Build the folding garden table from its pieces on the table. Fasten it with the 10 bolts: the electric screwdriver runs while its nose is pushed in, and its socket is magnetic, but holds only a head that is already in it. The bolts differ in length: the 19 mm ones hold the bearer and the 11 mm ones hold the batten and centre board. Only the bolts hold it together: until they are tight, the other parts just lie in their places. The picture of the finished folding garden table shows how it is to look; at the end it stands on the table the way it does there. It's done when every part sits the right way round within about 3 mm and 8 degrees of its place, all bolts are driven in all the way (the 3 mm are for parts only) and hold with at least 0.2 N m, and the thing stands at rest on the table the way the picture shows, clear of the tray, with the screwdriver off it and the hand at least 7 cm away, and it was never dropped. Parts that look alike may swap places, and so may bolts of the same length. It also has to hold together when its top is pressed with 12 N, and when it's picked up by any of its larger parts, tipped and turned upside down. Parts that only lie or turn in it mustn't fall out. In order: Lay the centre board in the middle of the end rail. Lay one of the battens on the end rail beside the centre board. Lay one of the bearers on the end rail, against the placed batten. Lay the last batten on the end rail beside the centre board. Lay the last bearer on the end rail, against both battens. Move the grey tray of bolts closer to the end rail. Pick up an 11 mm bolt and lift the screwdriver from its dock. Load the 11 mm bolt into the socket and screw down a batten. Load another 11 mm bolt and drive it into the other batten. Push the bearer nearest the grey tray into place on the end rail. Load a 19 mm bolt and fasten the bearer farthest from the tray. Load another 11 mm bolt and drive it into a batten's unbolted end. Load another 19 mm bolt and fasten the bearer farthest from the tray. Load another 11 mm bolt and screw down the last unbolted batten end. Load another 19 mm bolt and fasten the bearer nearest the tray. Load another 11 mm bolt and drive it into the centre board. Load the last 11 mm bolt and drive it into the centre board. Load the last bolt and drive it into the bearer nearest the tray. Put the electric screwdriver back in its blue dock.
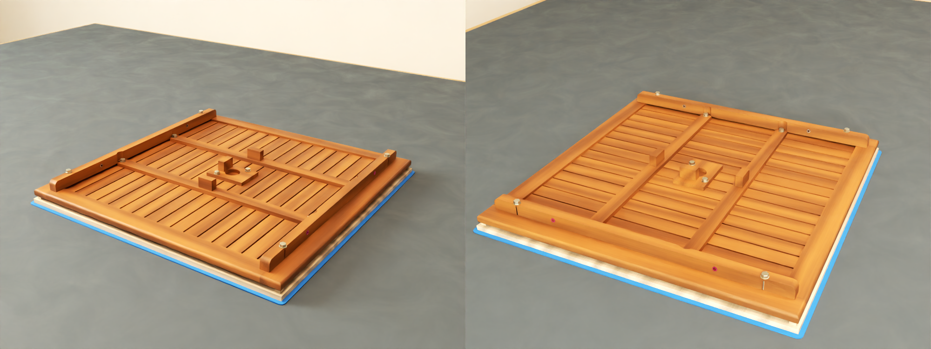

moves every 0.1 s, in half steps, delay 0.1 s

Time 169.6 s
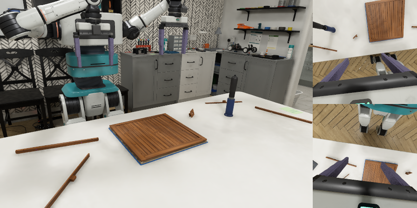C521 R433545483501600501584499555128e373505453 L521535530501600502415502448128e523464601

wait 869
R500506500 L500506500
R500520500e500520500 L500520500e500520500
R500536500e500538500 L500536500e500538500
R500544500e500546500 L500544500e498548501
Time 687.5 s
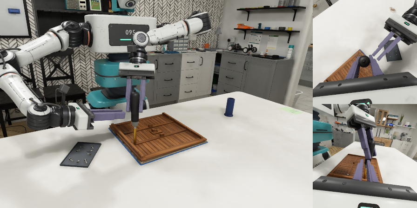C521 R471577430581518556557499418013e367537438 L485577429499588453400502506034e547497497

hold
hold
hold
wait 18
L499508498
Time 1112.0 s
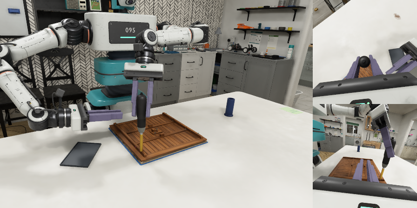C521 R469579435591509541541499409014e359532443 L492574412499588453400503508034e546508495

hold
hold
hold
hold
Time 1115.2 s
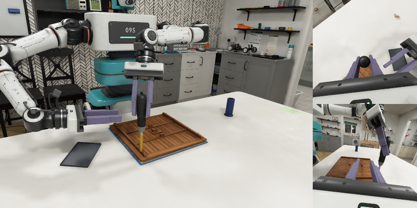C521 R468579429592509537538499407040e359532443 L492573412499588453400503508034e546508495

R488492428500516500500 L500462500
R489494438500514500500 L499462503
R492496457500510500500 L501472502
R496498475 L505482504503498501500
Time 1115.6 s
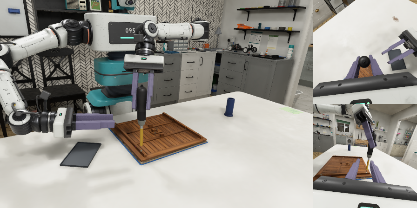C521 R466577416595509528529499404040e360531441 L492567412499588453400503508034e546505495

L514486513504494503500
L527488527505486504500
L542488542507478505500
L557486554510470506500
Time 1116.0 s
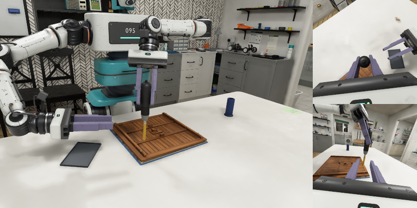C521 R465577412596509527527499404040e360532441 L496564417500589455400500500034e549503497

L568482562513464507500
L575480567515460508500
L579482572514458506500
L579484576512458505500
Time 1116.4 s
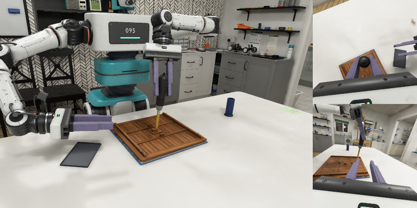C521 R465577412596509526527499404040e360532441 L508560429505593463403496476034e559500504

L579486579512458505500
L577486580513458504500
L575484576513458503500
L577482575509458500500
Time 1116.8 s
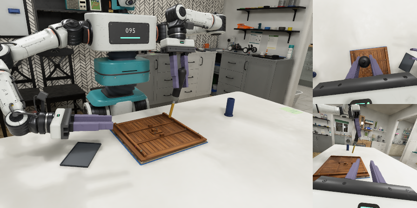C521 R465577412596509526527499404040e360532441 L526556449512596475418496443034e569498516

L579482576509456500500
L579484576509456500500
L579484576510456497500
L579484579509456495500
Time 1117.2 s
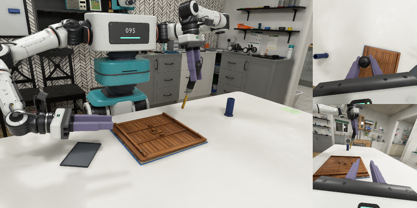C521 R465577412596509526527499404040e360532441 L543553465519597486441500419034e577496529

L579486581507456496500
L577486580506456495500e518484570
L575486576505458493500e511472566
L573486573505458493500e507470566
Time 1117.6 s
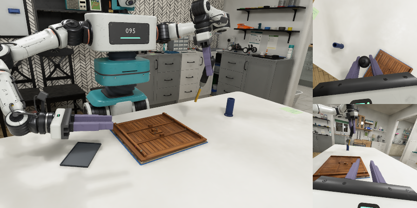C521 R465577412596509526527499404040e360532441 L559550482525597498471505405034e582494544

L576490574504456491500e504480565
L579490574503456489500e503488563
L579488574503458487500e502492562
L577488575503458487500e499492559
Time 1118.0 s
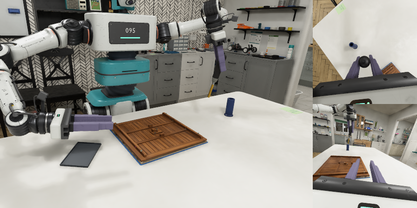C521 R465577412596509526527499404040e360532441 L576548497530595509504508400034e583490558

L575490576502458486500
L574490574501460484500e495502556
L573494573499462485500
L564498564499466485500
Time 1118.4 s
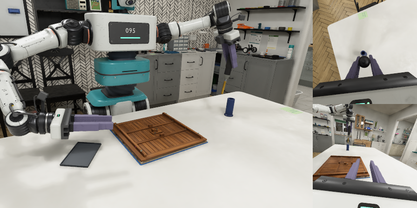C521 R465577412596509526527499404040e360532441 L592546513536591520535506407034e583490571

L553510551500472487500
L539522536502480490500
L522532520502488495500
L509536509e501508506
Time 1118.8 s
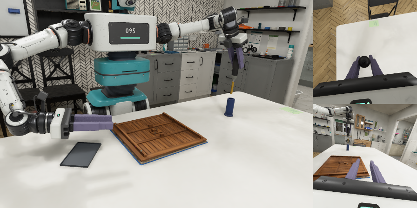C521 R465577412596509526527499404040e360532441 L602549522538588526552503415034e583495579

L504538503
L499538498
L499538498
L499540498
